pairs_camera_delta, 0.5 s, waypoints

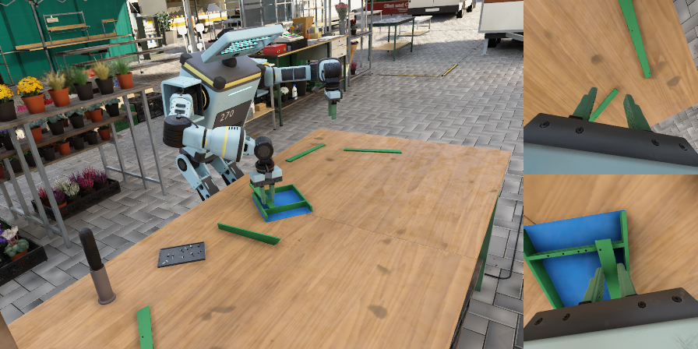R 23 94 1439, 8 90 42, -93 22 -29, 24. L 333 -280 1803, 8 90 42, -8 -41 91, 48. Base. Camera 1484, -9 -91 -41

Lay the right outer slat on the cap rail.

R: position x=+0 y=+3 z=+2 rotation rx=-0.1 ry=+0.1 rz=-0.1 grip=+14 | L: position x=+0 y=+0 z=+0
